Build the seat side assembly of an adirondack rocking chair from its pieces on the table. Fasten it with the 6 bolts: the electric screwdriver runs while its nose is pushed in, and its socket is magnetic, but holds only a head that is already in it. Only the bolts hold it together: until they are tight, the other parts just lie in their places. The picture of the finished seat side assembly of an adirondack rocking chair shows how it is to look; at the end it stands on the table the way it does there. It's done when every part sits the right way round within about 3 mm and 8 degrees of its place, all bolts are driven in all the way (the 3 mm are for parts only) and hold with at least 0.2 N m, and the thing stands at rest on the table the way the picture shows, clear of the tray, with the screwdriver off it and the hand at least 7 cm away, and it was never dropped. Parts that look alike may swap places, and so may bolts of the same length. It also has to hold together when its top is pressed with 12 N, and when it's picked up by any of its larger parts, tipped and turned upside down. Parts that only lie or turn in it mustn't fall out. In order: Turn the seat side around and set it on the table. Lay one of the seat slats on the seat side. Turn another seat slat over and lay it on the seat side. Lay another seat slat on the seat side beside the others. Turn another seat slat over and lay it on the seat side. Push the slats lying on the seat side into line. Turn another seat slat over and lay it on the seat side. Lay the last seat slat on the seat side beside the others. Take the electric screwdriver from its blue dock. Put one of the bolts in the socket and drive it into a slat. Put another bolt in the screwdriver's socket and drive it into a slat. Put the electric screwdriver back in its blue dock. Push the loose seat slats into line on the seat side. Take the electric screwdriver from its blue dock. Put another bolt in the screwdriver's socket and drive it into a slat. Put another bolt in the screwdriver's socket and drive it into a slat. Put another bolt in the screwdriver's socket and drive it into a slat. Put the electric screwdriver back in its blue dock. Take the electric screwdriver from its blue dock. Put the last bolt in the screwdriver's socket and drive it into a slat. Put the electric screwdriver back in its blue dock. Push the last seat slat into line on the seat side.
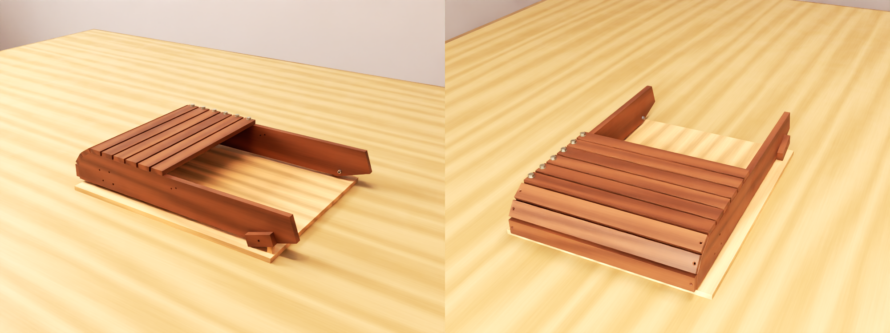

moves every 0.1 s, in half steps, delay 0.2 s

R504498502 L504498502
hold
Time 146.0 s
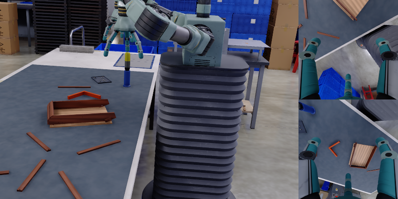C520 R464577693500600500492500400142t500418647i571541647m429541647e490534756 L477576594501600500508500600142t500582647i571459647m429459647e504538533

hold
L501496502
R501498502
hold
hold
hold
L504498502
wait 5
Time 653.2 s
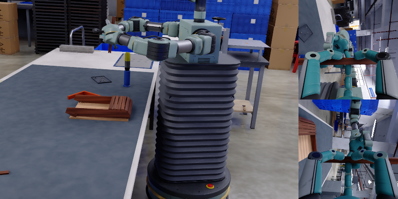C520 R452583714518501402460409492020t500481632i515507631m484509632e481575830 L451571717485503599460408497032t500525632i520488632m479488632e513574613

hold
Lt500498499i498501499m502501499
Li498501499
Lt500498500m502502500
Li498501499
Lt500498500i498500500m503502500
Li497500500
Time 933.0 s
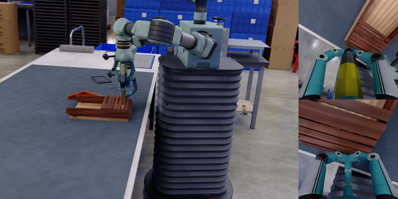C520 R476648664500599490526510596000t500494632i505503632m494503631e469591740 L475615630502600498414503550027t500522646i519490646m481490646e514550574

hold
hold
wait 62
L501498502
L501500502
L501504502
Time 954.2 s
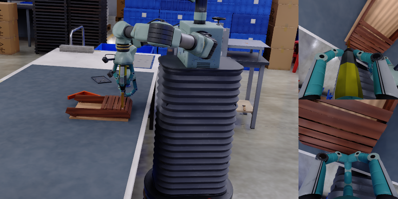C520 R476648664500599490526510596000t500494632i505503632m494503631e469591740 L474619629502600498414503550027t500522646i519490646m481490646e514552574

L503498503
hold
L503498503
L503498503
hold
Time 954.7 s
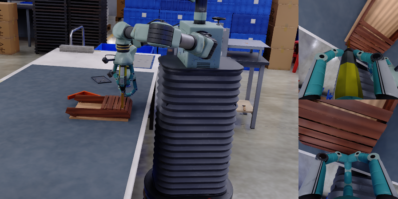C520 R476648664500599490526510596000t500494632i505503632m494503631e469591740 L474619629502600498414503550027t500522646i519490646m481490646e513552574

hold
L503494503
hold
hold
hold
hold
hold
hold
hold
L501496502
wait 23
Li470521477
hold
hold
hold
hold
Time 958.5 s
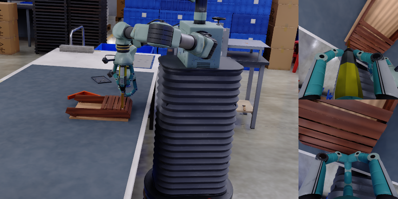C520 R476648664500599490526510596000t500494632i505503632m494503631e469591740 L474619629502600498414503550027t500522646i519490646m481490646e513552574

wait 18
L504492502
hold
L501490502
hold
hold
L500496503
hold
L503498503
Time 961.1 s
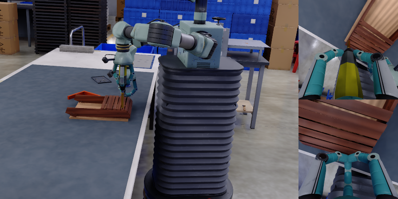C520 R476648664500599490526510596000t500494632i505503632m494503631e469591740 L474619629502600498414503550027t500522646i519490646m481490646e513552574

L503498503
L503498503
L503498500
hold
hold
hold
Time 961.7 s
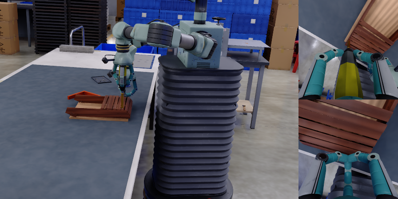C520 R476648664500599490526510596000t500494632i505503632m494503631e469591740 L474619629502600498414503550027t500522646i519490646m481490646e513552574

L503498503
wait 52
L504494502
hold
L504492502
L504490502
hold
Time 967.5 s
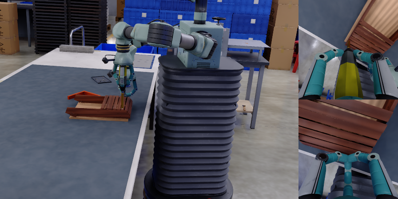C520 R476648664500599490526510596000t500494632i505503632m494503631e469591740 L474619629502600498414503550027t500522646i519490646m481490646e513552573

L504492505
hold
L501498504
hold
L500500503
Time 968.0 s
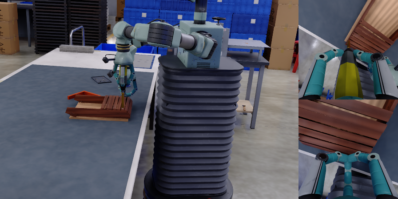C520 R476648664500599490526510596000t500494632i505503632m494503631e469591740 L474619629502600498414503550027t500522646i519490646m481490646e514552574

L501500502
hold
hold
hold
hold
hold
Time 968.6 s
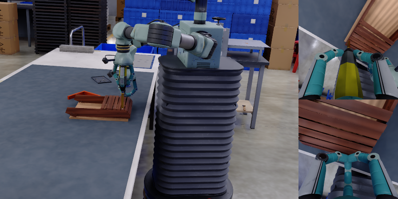C520 R476648664500599490526510596000t500494632i505503632m494503631e469591740 L474620629502600498414503550027t500522646i519490646m481490646e513552573

hold
hold
hold
hold
hold
hold
L503498503500500500500
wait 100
Lm529520478
hold
hold
hold
hold
hold
hold
hold
hold
hold
hold
hold
hold
hold
hold
hold
hold
hold
hold
hold
hold
hold
hold
hold
hold
hold
hold
hold
hold
Lm529521478
hold
hold
hold
hold
hold
hold
hold
hold
hold
hold
hold
hold
hold
L503502500
L503506500
L503510500
L501514502
hold
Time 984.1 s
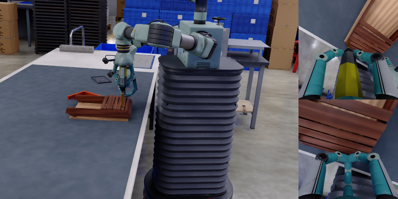C520 R476648664500599490526510596000t500494632i505503632m494503631e469591740 L474620629502600499414502550027t500522646i519490645m481490646e513553573

L501512502
L501512502t500471482i470521476
L501514502m530521478
L501516502
L501520502t500471483
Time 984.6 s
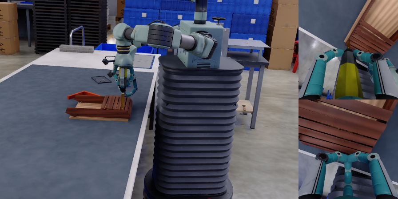C520 R476648664499599489526510596000t500494632i505503632m494503631e469591740 L474621629502600499413502550027t500522645i519490645m481490646e513553573

L503522500
L503524500t500472484i467519475m534519474
L504528499
L503532497
L503534497m533519475
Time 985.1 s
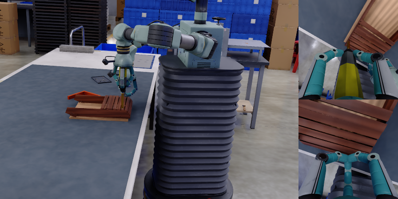C520 R476648664499599489526510596000t500494632i505503632m494503631e469591740 L474621629501600498413502550027t500522645i519489645m482490645e513554574

L503534497
L503536497t500473485
hold
hold
L503536497
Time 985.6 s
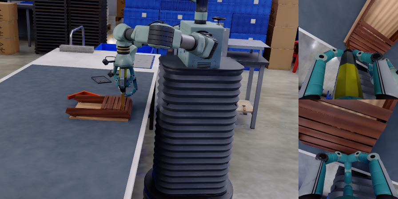C520 R477648665499599489526510596000t500494632i505503632m494503631e469591740 L474622630501600498413502550027t500521645i519489645m482489645e513554573

hold
L503536497
hold
L503536497
L503538497
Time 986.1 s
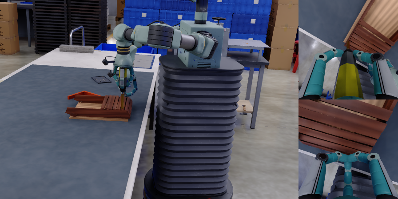C520 R477648665499599489526510596000t500494632i505503632m494503631e469591740 L474622630501600498413502550027t500521645i519489645m482489645e513554574

hold
hold
hold
hold
L503538497
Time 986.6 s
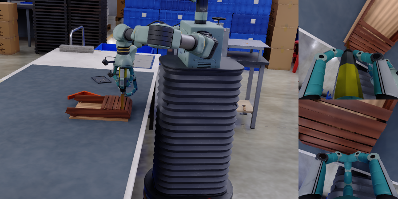C520 R477648665499599489526510596000t500494632i505503632m494503631e469591740 L474622630501600498413502550027t500521645i519489645m482489645e512554574

hold
L506538498
hold
hold
L505538496
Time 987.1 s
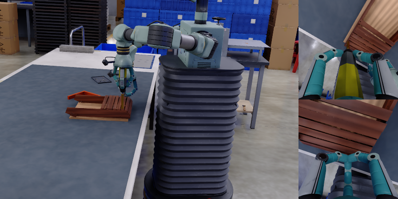C520 R477648665499599489526510596000t500494632i505503632m494503631e469591740 L474622630501600498413502550027t500521645i519489645m482489645e512554574

L503538497
hold
L503538497
hold
hold
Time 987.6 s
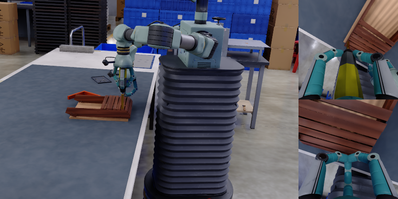C520 R477648665499599489526510596000t500494632i505503632m494503631e469591740 L474622630501600498413502550027t500521645i519489645m482489645e512554574

hold
L505538496
hold
hold
Li467520476
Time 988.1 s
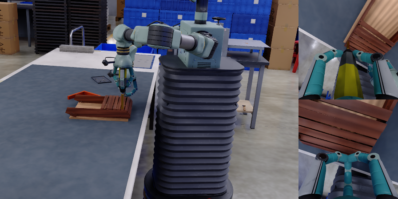C520 R476648664499599489526510596000t500494632i505503632m494503631e469591740 L474622630501600498413502549027t500521645i518487645m481490645e512554574

hold
hold
hold
hold
hold
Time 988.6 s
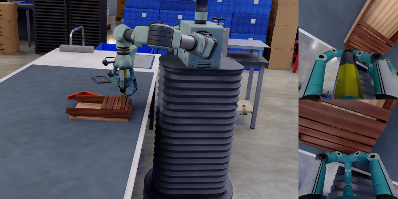C520 R477648665499599489526510596000t500494632i505503632m494503631e469591740 L474622630501600498413502550027t500521645i519488645m482489645e512554574

hold
hold
hold
hold
hold
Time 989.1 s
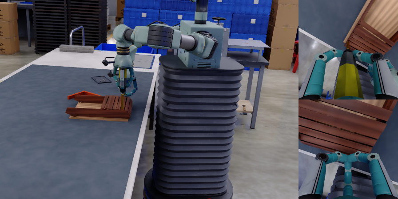C520 R477648665499599489526510596000t500494632i505503632m494503631e469591740 L474622630501600498413502550027t500521645i519488645m482489645e512554574

hold
hold
hold
hold
hold
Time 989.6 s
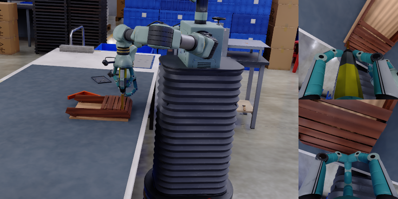C520 R477648665499599489526510596000t500494632i505503632m494503631e469591740 L474622630501600498413502550027t500521645i519488645m482489645e512554574

hold
hold
hold
hold
hold
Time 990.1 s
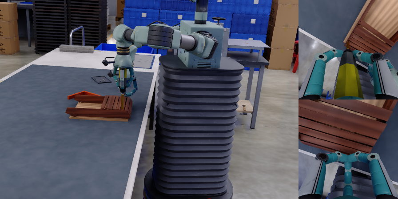C520 R477648665499599489526510596000t500494632i505503632m494503631e469591740 L474622630501600498413502550027t500521645i519488645m482489645e512554574

hold
hold
hold
hold
hold
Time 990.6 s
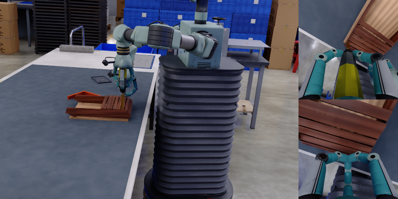C520 R477648665499599489526510596000t500494632i505503632m494503631e469591740 L474622630501600498413502550027t500521645i519488645m482489645e512554574

hold
hold
hold
hold
hold
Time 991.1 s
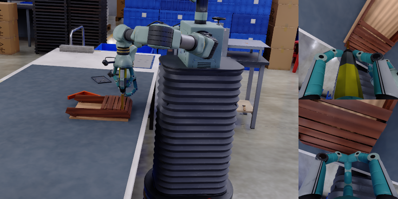C520 R477648665499599489526510596000t500494632i505503632m494503631e469591740 L474622630501600498413502550027t500521645i519488645m482489645e512554574

hold
hold
hold
hold
hold
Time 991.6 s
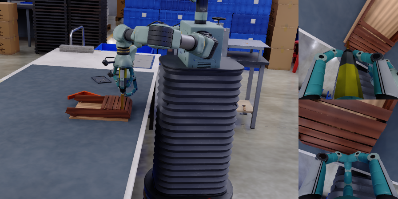C520 R477648665499599489526510596000t500494632i505503632m494503631e469591740 L474622630501600498413502550027t500521645i519488645m482489645e512554574

hold
hold
hold
hold
hold
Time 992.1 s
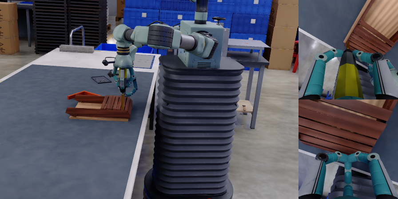C520 R477648665499599489526510596000t500494632i505503632m494503631e469591740 L474622630501600498413502550027t500521645i519488645m482489645e512554574

hold
hold
hold
hold
hold
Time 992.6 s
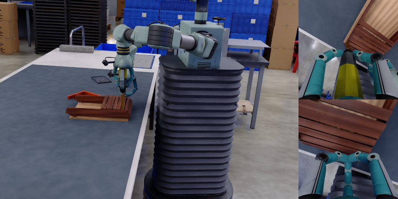C520 R477648665499599489526510596000t500494632i505503632m494503631e469591740 L474622630501600498413502550027t500521645i519488645m482489645e512554574

hold
hold
hold
hold
hold
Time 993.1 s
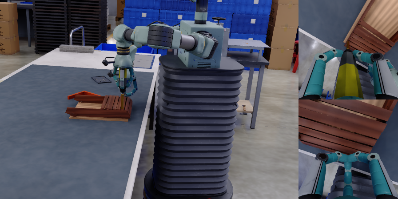C520 R477648665499599489526510596000t500494632i505503632m494503631e469591740 L474622630501600498413502550027t500521645i519488645m482489645e512554574

hold
hold
hold
hold
hold
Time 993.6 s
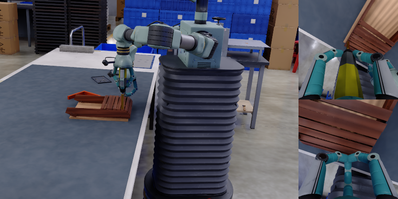C520 R477648665499599489526510596000t500494632i505503632m494503631e469591740 L474622630501600498413502550027t500521645i519488645m482489645e512554574

hold
hold
hold
hold
hold
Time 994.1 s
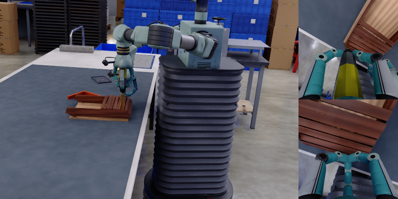C520 R477648665499599489526510596000t500494632i505503632m494503631e469591740 L474622630501600498413502550027t500521645i519488645m482489645e512554574

hold
hold
hold
hold
hold
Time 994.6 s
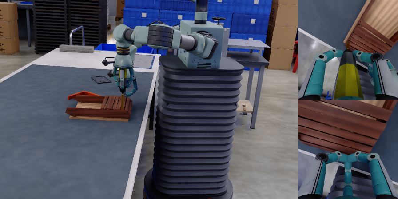C520 R477648665499599489526510596000t500494632i505503632m494503631e469591740 L474622630501600498413502550027t500521645i519488645m482489645e512554574

hold
hold
hold
hold
hold
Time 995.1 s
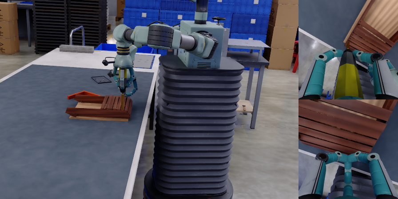C520 R477648665499599489526510596000t500494632i505503632m494503631e469591740 L474622630501600498413502550027t500521645i519488645m482489645e512554574

hold
hold
hold
hold
hold
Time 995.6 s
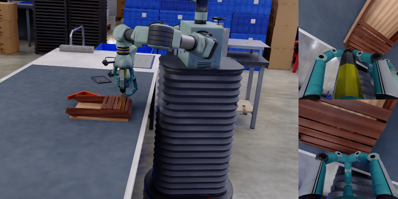C520 R477648665499599489526510596000t500494632i505503632m494503631e469591740 L474622630501600498413502550027t500521645i519488645m482489645e512554574

hold
hold
hold
hold
hold
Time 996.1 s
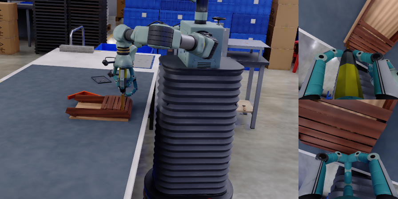C520 R477648665499599489526510596000t500494632i505503632m494503631e469591740 L474622630501600498413502550027t500521645i519488645m482489645e512554574

hold
hold
hold
hold
hold
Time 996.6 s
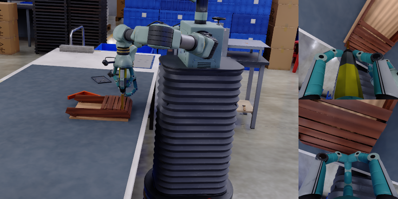C520 R477648665499599489526510596000t500494632i505503632m494503631e469591740 L474622630501600498413502550027t500521645i519488645m482489645e512554574

hold
hold
hold
hold
hold
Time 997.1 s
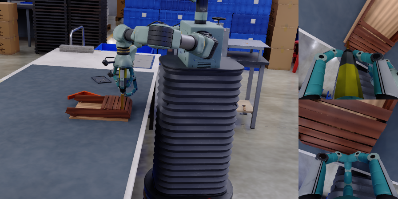C520 R477648665499599489526510596000t500494632i505503632m494503631e469591740 L474622630501600498413502550027t500521645i519488645m482489645e512554574

hold
L506536498
L506530498
L506522498
L506510498
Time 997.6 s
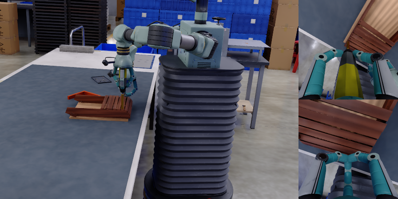C520 R477648665499599489526510596000t500494632i505503632m494503631e469591740 L474622630501600498413502550027t500521645i519488645m482489645e512554574

L506498498
L504492499
L502488499502500496500
L493490498504500489500
L481494495505500481500
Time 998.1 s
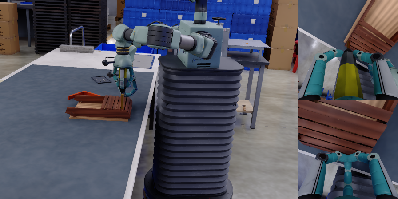C520 R476648664500599490526510596000t500494632i505503632m494503631e469591740 L474622629502600499414502550027t500521645i519489645m482489645e513554573

L468498492509500470500t500472484
L458500490511500463500
L456502487513500462500
L457504486514500460500
L457508486514500460500
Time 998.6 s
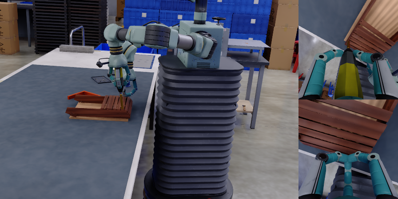C520 R476648664500599490526510596000t500494632i505503632m494503631e469591740 L469621628518598504415513551027t500521645i519489645m482489645e508554578

L459508484514500460500
L460508486513500462500
L468504490509500467500
L478494495507500477500
L489486499
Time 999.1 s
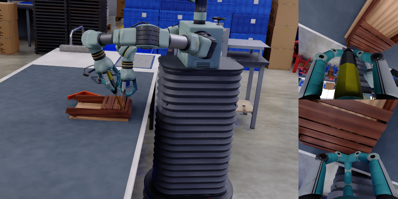C520 R476648664500599490526510596000t500494632i505503632m494503631e469591740 L461623625543589514421530553027t500521645i519489645m482489645e498557588

L496482501
L501482502
hold
hold
hold
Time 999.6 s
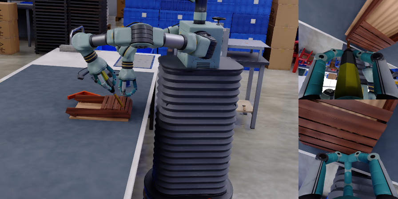C520 R476648664499599490526510596000t500494632i505503632m494503631e469591740 L459622624550585516423535553027t500521645i519489645m482489645e495556592

hold
Lm533520475
hold
L503496503500500500500
hold
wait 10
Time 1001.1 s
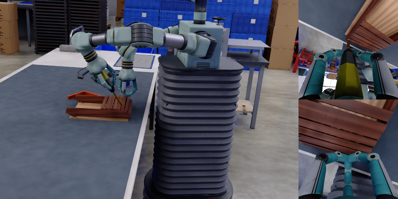C520 R476648664500599490526510596000t500494632i505503632m494503631e469591740 L459621624550585516423535553027t500521645i519489645m482489645e495556592

hold
hold
hold
hold
hold
hold
hold
hold
hold
hold
hold
hold
hold
Li467520475
hold
hold
hold
hold
hold
hold
hold
hold
hold
hold
hold
hold
hold
hold
hold
hold
hold
hold
hold
hold
Li466519475
hold
hold
hold
hold
hold
hold
hold
hold
hold
hold
hold
Li467520475
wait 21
R503496503 L504494502
R501486504 L504484505
R499472506 L503470507
R496446511 L503446513
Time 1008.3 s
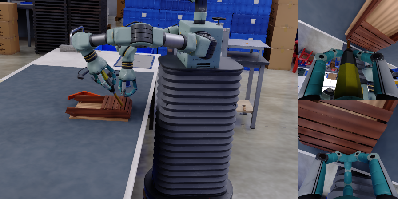C520 R476648664500599490526510596000t500494632i505503632m494503631e469591740 L459621624550585516423535553027t500521645i519489645m482489645e495556592

R494424518500502500500i490495492 L502426519
R487410531500512500500t500504497i494497495m507497495 L505406532503500503500
R481410549500522497500t500497499i501501498m500501498 L508398548506500508500
R470428574502540496500t500492501i507504501m494504501 L510404572510498512500
R460452597501554494500t500492501i508505501m493505501 L512416594515498519500
